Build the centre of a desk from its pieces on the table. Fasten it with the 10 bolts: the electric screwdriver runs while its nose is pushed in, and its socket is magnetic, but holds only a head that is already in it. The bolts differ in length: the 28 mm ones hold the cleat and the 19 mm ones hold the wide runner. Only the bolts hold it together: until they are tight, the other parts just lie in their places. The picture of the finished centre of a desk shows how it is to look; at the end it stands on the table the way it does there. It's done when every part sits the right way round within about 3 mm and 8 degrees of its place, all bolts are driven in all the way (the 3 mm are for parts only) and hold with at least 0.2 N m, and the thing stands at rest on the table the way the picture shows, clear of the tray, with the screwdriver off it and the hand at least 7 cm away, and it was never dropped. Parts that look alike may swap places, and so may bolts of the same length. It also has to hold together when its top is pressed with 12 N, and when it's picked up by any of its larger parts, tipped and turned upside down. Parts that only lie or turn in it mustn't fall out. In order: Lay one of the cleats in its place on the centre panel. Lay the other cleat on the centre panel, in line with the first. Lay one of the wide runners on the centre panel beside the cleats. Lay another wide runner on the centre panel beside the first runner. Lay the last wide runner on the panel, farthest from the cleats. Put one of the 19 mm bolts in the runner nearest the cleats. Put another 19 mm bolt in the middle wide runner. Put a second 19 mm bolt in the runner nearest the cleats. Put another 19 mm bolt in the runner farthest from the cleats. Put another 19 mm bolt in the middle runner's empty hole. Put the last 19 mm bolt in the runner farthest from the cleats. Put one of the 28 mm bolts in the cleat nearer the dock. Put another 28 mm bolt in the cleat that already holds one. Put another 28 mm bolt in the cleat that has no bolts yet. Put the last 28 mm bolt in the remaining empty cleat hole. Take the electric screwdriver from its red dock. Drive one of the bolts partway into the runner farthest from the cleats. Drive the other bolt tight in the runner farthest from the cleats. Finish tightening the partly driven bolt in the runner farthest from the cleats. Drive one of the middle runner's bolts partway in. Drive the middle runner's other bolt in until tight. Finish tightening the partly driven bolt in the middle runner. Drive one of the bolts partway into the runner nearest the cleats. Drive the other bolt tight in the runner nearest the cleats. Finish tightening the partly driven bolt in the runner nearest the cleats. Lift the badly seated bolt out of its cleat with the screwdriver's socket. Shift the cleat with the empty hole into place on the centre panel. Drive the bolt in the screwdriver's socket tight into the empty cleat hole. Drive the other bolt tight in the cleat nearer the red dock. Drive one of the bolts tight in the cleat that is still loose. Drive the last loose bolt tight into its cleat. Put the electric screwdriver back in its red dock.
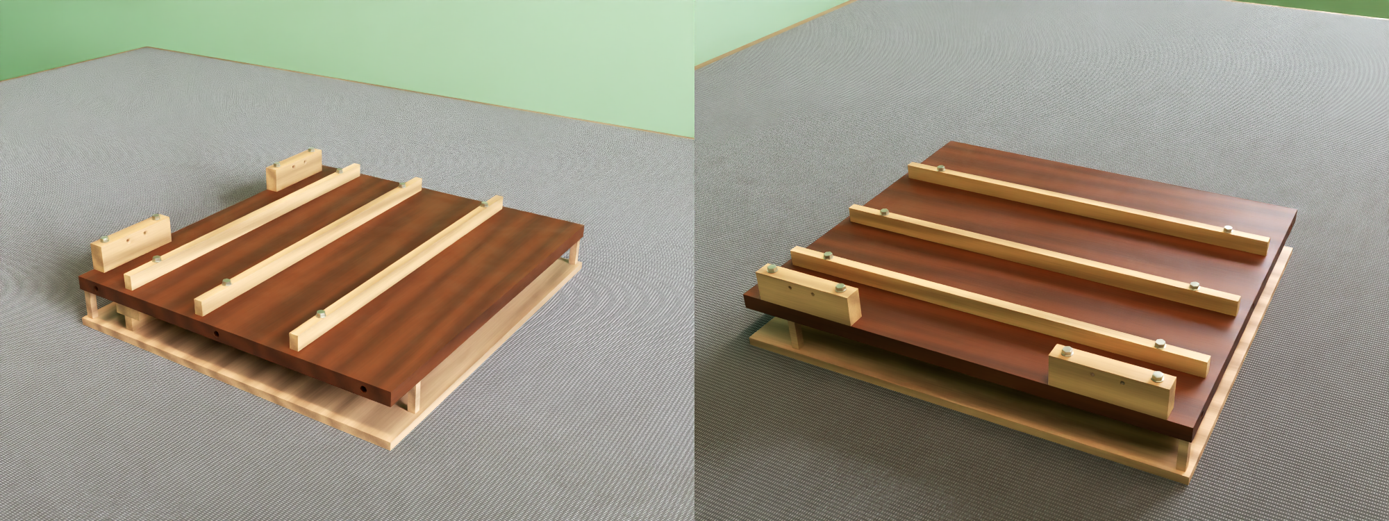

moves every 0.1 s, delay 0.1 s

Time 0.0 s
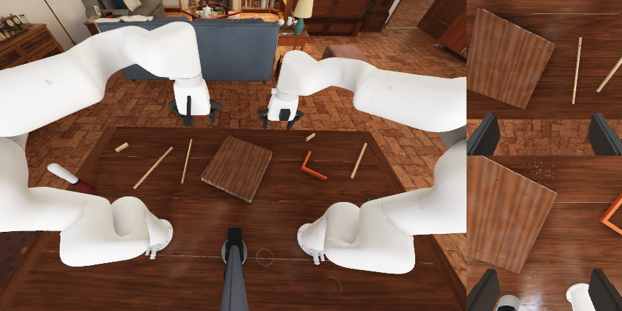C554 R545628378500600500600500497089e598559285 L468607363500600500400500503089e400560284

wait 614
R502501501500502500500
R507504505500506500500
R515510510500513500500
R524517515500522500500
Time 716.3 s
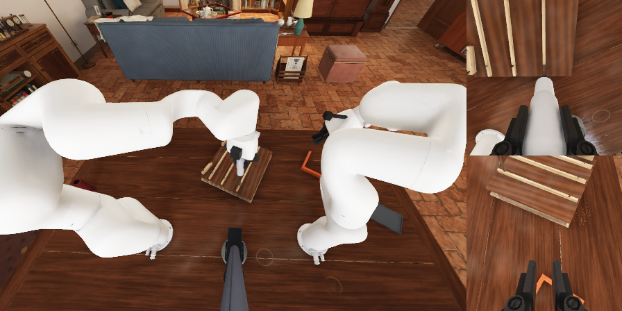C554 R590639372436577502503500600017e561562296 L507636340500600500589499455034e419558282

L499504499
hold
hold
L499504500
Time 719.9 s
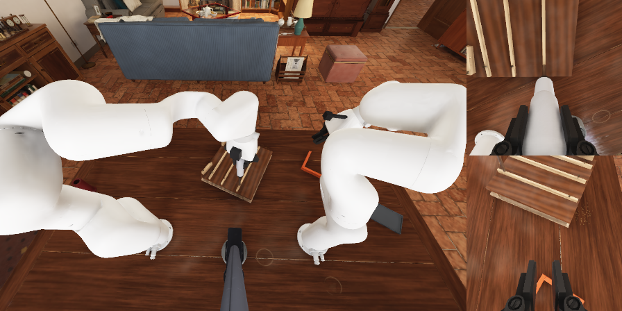C554 R590639372436577502503500600017e561562296 L507637340501600500589499455034e419558281

hold
hold
hold
hold
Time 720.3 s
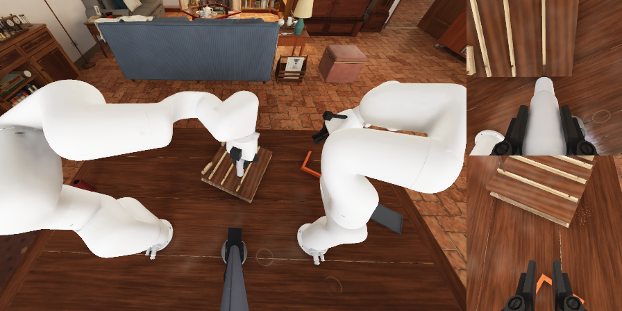C554 R590639372436577502503500600017e561562296 L507637340501600500589499455034e419558281

Le505501494
hold
hold
hold
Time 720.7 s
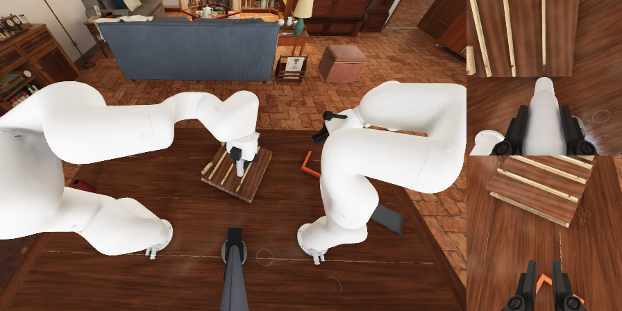C554 R590639372436577502503500600017e561562296 L507637340501600500589499455034e420558280

hold
hold
hold
hold
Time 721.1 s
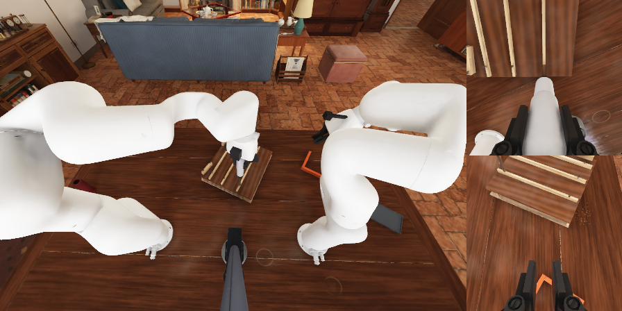C554 R590639372436577502503500600017e561562296 L507637340501600500589499455034e420558280

L500500501
hold
hold
L499500501
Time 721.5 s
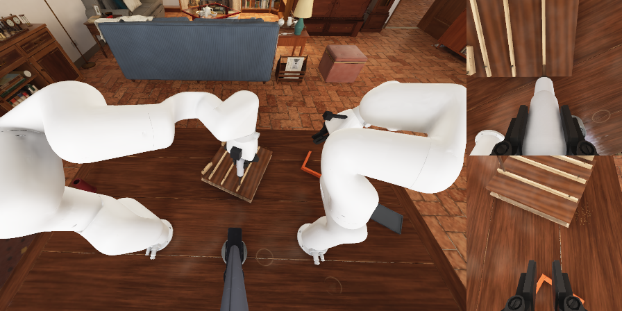C554 R590639372436577502503500600017e561562296 L507637340500600499589499455034e420558280

hold
L499500500
L499499499
hold
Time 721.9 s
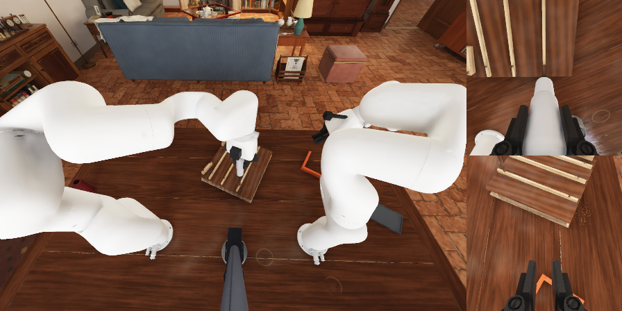C554 R590639372436577502503500600017e561562296 L506637340501600499589499455034e420558280

L501499499
hold
L501500500
L501500501
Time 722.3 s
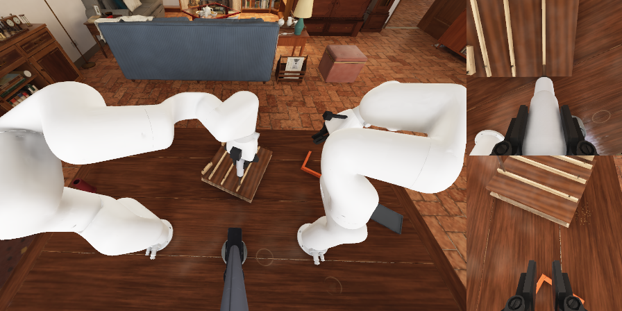C554 R590639372436577502503500600017e561562296 L507637340501600500589500455034e420558280

hold
hold
L499499500
hold
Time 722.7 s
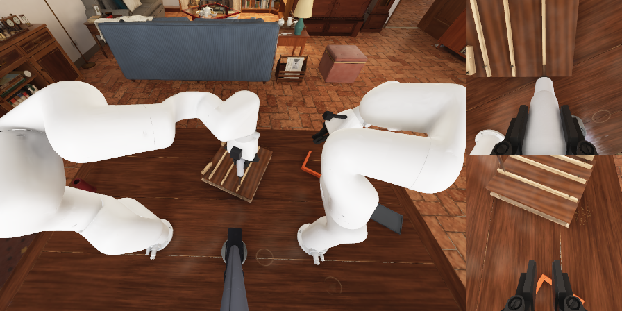C554 R590639372436577502503500600017e561562296 L507637340500600499589500455034e420558280

hold
hold
hold
hold
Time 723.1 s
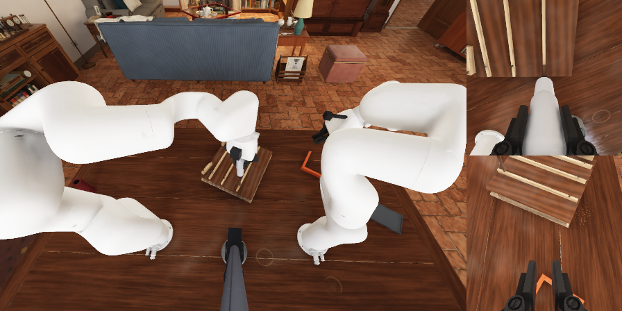C554 R590639372436577502503500600017e561562296 L507637340501600500589499455034e420558280

hold
L500501500
L499502500
L499503500
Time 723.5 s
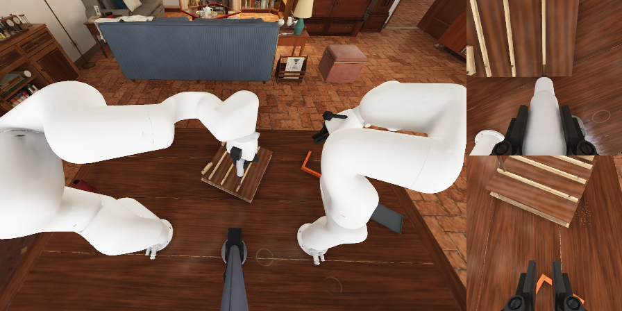C554 R590639372436577502503500600017e561562296 L507637340500600499589499455034e420558280

L499504500
L499504500
hold
L499504499
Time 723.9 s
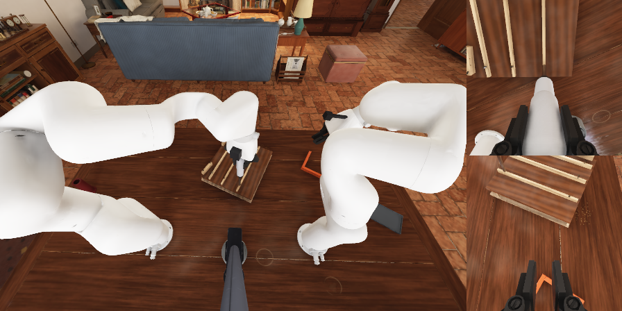C554 R590639372436577502503500600017e561562296 L507637340501600499589499455034e420558280

hold
hold
L499504500
hold
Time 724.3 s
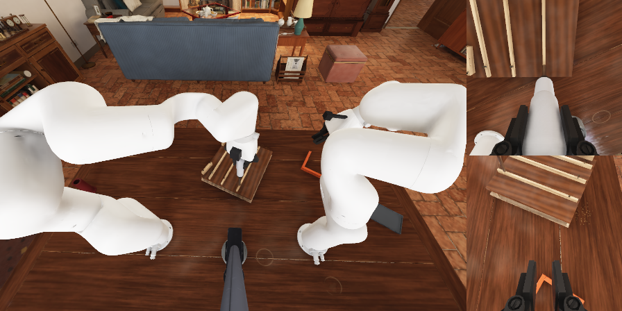C554 R590639372436577502503500600017e561562296 L507637340501600500589499455034e420558280

L499505500
hold
hold
hold
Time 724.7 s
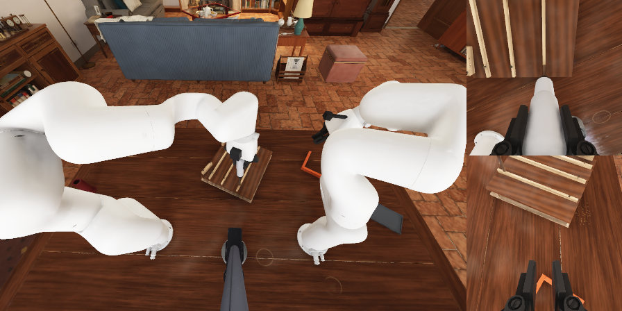C554 R590639372436577502503500600017e561562296 L507638340501600500589499455034e420558280

hold
hold
hold
hold
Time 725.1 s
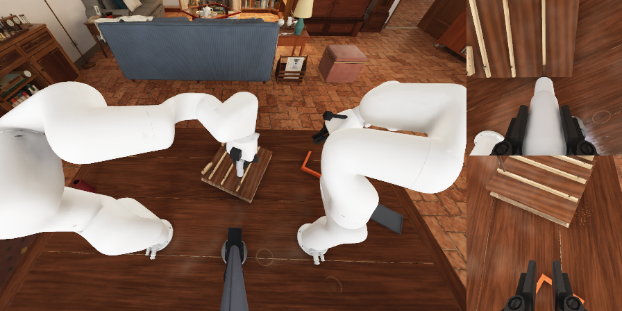C554 R590639372436577502503500600017e561562296 L507638340501600500589499455034e420558280

hold
L499504499
hold
hold
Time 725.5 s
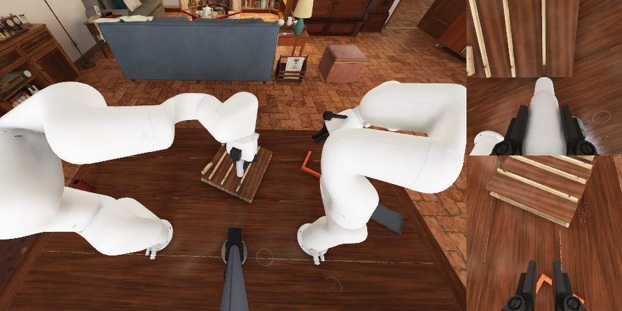C554 R590639372436577502503500600017e561562296 L507638340501600500589499455034e420558280

L499504500
hold
hold
hold
